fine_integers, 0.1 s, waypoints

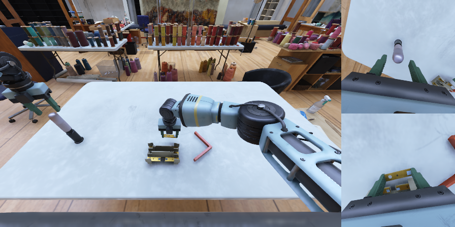R 541 4 56, 1 0 -100, -2 -100 0, 67. L 545 551 247, 0 0 -100, 32 -95 0, 60. Base. Head 0 45. Camera 173 0 600, 71 0 -71, 0 -100 0
54051,430,5569,31369,-320,213,6696,54474,55112,24746,-31002,-5073,-15,6038,0,0,0,-7,7867

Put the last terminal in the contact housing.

55405,-733,3043,31427,-319,50,5739,54431,55121,24844,-31004,-5032,-14,6037,10,-57,0,-176,7867
